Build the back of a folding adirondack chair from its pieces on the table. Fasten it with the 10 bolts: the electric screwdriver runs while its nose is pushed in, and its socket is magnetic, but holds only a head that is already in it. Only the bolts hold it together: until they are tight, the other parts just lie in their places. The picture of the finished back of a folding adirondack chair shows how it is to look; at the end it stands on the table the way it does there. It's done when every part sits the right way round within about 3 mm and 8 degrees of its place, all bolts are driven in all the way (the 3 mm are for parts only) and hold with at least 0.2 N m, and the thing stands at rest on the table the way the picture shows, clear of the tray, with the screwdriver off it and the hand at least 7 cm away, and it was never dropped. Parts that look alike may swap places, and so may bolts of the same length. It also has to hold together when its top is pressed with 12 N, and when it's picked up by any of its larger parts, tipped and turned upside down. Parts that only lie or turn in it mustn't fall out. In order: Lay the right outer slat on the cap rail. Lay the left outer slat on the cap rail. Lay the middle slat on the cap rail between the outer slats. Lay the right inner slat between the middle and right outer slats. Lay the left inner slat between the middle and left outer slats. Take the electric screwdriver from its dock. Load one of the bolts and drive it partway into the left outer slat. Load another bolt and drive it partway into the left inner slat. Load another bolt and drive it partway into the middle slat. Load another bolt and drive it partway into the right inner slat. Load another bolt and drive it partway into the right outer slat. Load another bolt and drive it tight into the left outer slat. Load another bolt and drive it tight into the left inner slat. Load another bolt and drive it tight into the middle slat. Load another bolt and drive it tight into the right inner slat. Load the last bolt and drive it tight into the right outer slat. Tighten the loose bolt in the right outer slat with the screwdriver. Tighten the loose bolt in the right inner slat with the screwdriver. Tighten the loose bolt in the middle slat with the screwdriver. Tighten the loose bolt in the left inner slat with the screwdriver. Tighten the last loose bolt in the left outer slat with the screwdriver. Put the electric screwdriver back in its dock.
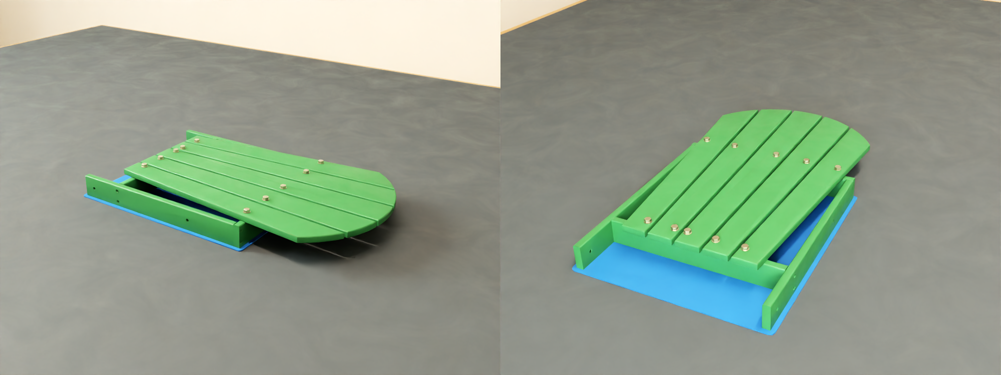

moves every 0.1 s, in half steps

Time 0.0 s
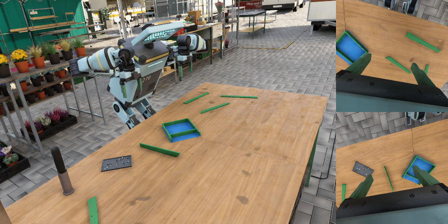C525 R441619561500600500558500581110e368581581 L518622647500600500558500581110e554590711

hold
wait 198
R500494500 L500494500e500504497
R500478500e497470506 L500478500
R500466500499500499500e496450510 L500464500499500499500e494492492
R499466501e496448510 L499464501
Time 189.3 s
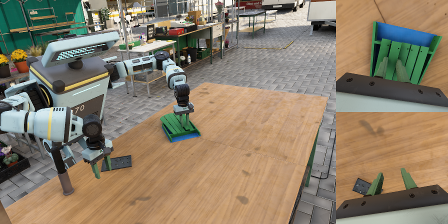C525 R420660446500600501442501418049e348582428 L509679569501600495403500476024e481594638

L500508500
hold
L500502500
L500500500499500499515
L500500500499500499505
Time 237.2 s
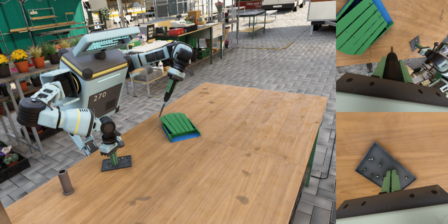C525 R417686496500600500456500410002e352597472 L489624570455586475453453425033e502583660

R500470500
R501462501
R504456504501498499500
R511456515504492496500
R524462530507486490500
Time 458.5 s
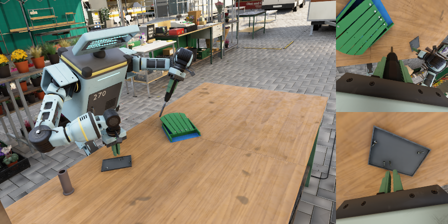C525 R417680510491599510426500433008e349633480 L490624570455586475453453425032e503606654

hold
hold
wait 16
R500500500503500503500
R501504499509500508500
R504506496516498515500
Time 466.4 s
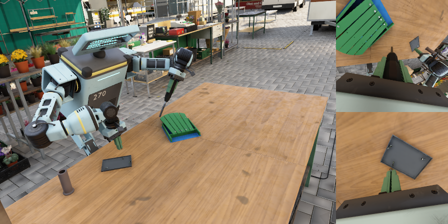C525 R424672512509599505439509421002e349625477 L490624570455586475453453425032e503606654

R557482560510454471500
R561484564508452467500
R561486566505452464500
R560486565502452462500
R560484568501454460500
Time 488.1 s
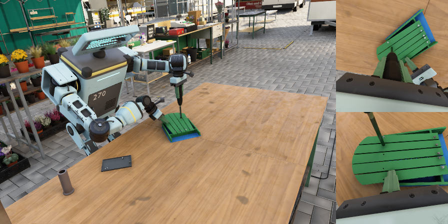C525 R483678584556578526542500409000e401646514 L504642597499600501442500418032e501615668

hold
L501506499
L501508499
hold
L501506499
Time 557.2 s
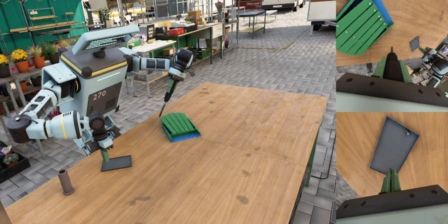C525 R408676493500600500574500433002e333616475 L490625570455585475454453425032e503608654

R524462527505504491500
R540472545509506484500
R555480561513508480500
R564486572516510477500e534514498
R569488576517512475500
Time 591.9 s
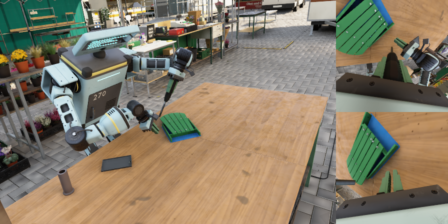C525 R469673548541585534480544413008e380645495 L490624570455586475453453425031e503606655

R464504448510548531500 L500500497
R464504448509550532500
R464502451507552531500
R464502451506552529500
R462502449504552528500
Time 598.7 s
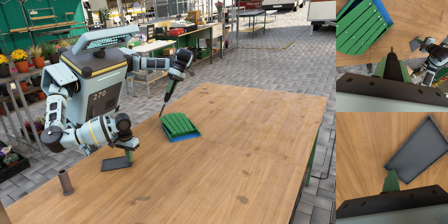C525 R436684498500600500411500545000e360637483 L490625570455586474453453425031e503606655

R500504500
R500506500
R500506500
R500504500
R500500500
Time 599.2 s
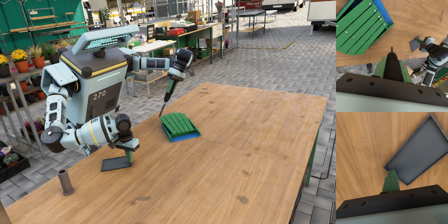C525 R436685498501600500411501545000e360637483 L490625570455586474453453425031e503606655

hold
hold
hold
hold
hold
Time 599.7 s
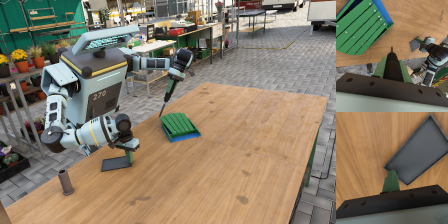C525 R436685498500600500411500545000e360637483 L490625570455586474453453425031e503606655

hold
hold
hold
R497502500
R494502500
R492502500
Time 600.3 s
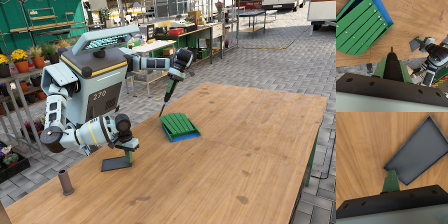C525 R435685498500600500411501545000e360637483 L490625570455586474453453425031e503606655

R489502501
R485504502
R483504504
R483504504
R485504502
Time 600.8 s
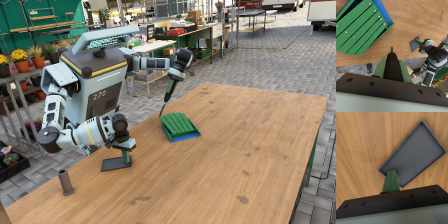C525 R431685498501600500411501545000e356637482 L490625570455586474453453425031e503606655

R489504501
R492504500
R494502500
R497498503
R500494503501502501500
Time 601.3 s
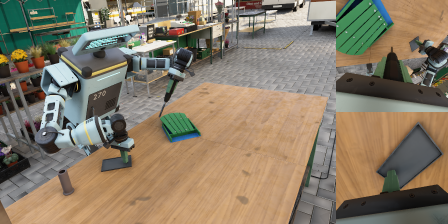C525 R430685499500600500411500545000e354637482 L490625570455586474453453425031e503606655

R504490504500506500500
R509486508500514500514
R516486515500522500509
R519490517500528500500
R519492517500528500500
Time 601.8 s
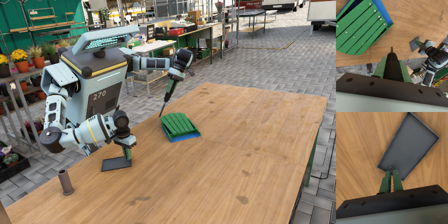C525 R433682502500600500420500561008e358637483 L490625570455586474453453425031e503606655

R518494516500524500500
R513496509500518500500
R506498505500510500500
hold
R500500500
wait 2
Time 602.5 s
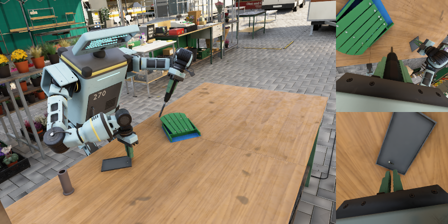C525 R436681504500600500428500569008e362639485 L490625570455586474453453425031e503606655

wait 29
R499500501500496500500
R499500501500490500500
R497500500500480500500
R494500500500468500500
R490500502500458500500
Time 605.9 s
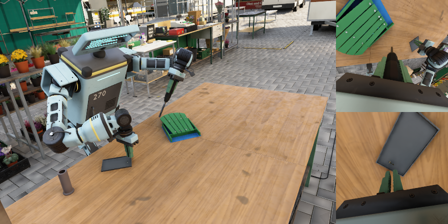C525 R435681504500600500420500560008e361638484 L490625570455586474453453425031e503606655

R489498503500450500500
R489498503500444500500
R487500502500444500500
R489500501500448500500
R490500502500454500500
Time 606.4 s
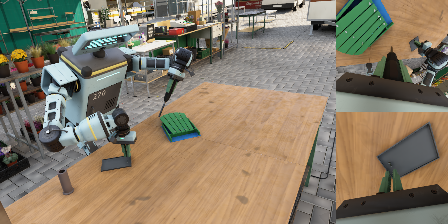C525 R432681504500600500401500511008e359635482 L490625570455586474453453425031e503606655

R493500502500466500500
R496500502500478500500
R497500500500488500500
hold
hold
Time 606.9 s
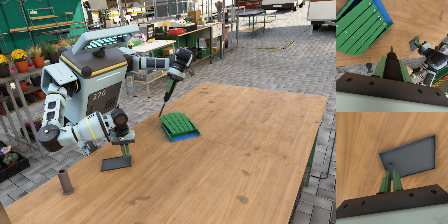C525 R431681504500600500400500492008e358634481 L490625570455586474453453425031e503606655

hold
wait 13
R500506494500498500500
R499512489
R501516487500498500500
R502518489500496500500
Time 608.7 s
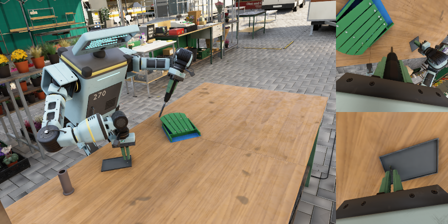C525 R431684502500600500400500490008e357635481 L490625570455586474453453425031e503606655

R501516493
R500514497
R500510500
R501508501500500500492
hold
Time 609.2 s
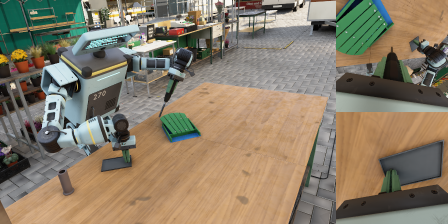C525 R431687502500600500401500489002e357636482 L490625570455586474453453425031e503606655

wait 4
R500500500
R500498500
R500492500
R500480500
R499470499
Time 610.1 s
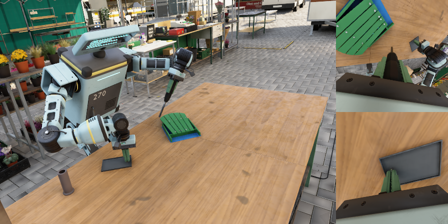C525 R431685502500600500401500489002e357635482 L490625570455586474453453425031e503606655

R499460499
R500456503501498499500
R505458507503492497500e505480491
R509462514503484494500
R515472525504474490500
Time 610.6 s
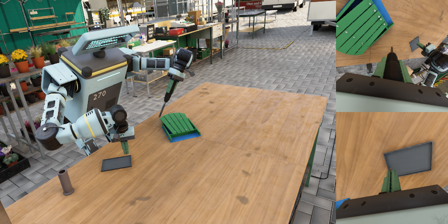C525 R432674503503600501401503483002e358631480 L490625570455586474453453425031e503606655

R520484534506466487500
R523490540508460483500
R526490543505458480500
R526492543503458479500
R526492543503456479500
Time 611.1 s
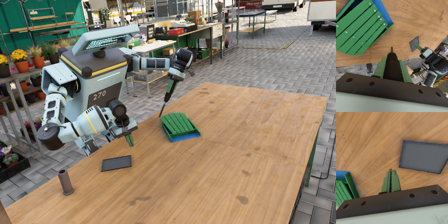C525 R438670513515599508413517453002e359632480 L490625570455586474453453425031e503606655

R526492543502456477500
R526490543499458477500
R527490541497460476500
R527490541497458476500
R526490543496458475500
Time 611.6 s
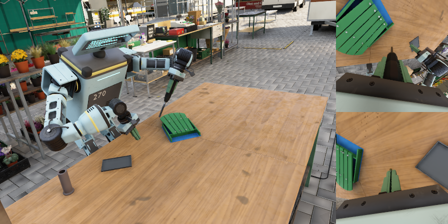C525 R446668525532593518448533421002e361634482 L490625570455586474453453425031e503606655

R526490543494460473500
R526490543493462472500
R526490543492462473500e507502504
R526490543490462472500
R526490543489462471500
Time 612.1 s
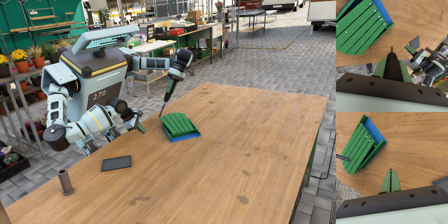C525 R453665537546585526490534407002e364635483 L490625570455586474453453425031e503606655

R523492543489464471500
R525488541487464469500
R525488541486466468500
R525488544486468468500
R525490544484468470500
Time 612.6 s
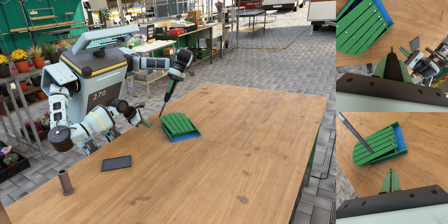C525 R460662548559573533529519406002e367638486 L490625570455586474453453425031e503606655

R526490540484470470500
R526494534486478474500
R527498530489484482500e524506509
R527504524494490489500
R523506516
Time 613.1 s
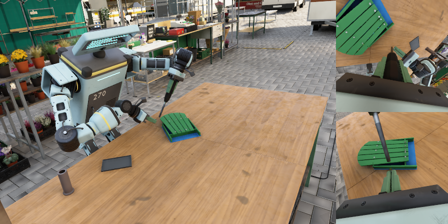C525 R467661558566565538549500413002e372640489 L490625570455586474453453425031e503606655

R515506511
R509504505
hold
hold
hold
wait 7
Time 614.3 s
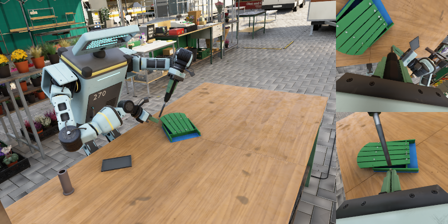C525 R470662559566564538549500413002e375641490 L490625570455586474453453425031e503606655

L497502500
L496506499
L494508497
L494508497
L494508497
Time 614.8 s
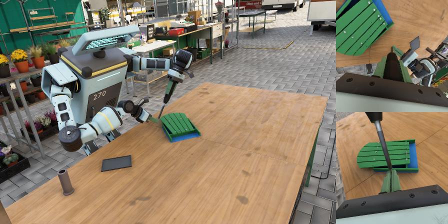C525 R470662559566564538549500413002e375641490 L488627569455586474453453425031e503607655

L494506497
L494506497
L494508497
hold
L499506499
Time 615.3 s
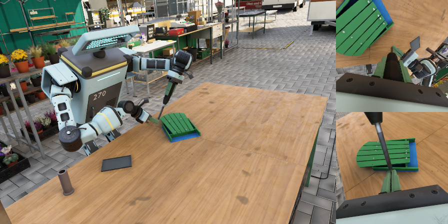C525 R469663559566565537549500413002e374641490 L488628569455586474453453425031e503608655

hold
L497506500
L494506500
hold
L494504497
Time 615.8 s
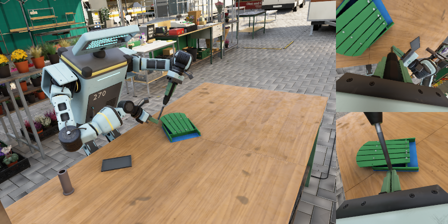C525 R469663559566565537549500413002e374641490 L487628569455586474453453425031e503608655

hold
L496506496
L496506496
L497506497
L497506497
